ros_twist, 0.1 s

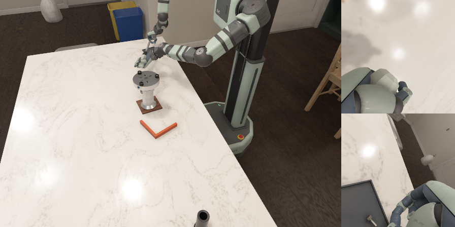R 437 -377 808, -3 -6 -100, 55 -83 3, 0, tips 14 35 90, 16 42 91, 6 38 53, -8 36 47. L 619 -77 869, 95 -29 7, -3 13 99, 0, tips 31 -52 87, 17 -31 65, 5 -27 62, -7 -23 59. Base. Camera 745 1123 1613, -20 -68 -70, -96 29 -1

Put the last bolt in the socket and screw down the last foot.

right_twist: {linear: {x: -0.007, y: 0.000, z: -0.011}, angular: {x: 0.00, y: 0.00, z: 0.00}}
right_gripper: {position: 0.000}
right_thumb: {thumb_x: -0.010, thumb_y: -0.047, thumb_z: 0.026}
right_index: {index_x: -0.018, index_y: 0.052, index_z: 0.033}
right_middle: {middle_x: 0.000, middle_y: 0.008, middle_z: 0.015}
right_ring: {ring_x: 0.000, ring_y: -0.003, ring_z: 0.014}
left_twist: {linear: {x: 0.000, y: 0.000, z: 0.000}, angular: {x: 0.00, y: 0.00, z: 0.00}}
left_gripper: {position: 0.000}
left_thumb: {thumb_x: 0.000, thumb_y: 0.000, thumb_z: 0.000}
left_index: {index_x: 0.000, index_y: 0.000, index_z: 0.000}
left_middle: {middle_x: 0.000, middle_y: 0.000, middle_z: 0.000}
left_ring: {ring_x: 0.000, ring_y: 0.000, ring_z: 0.000}
cmd_vel: {linear: {x: 0.000, y: 0.000}, angular: {z: 0.00}}
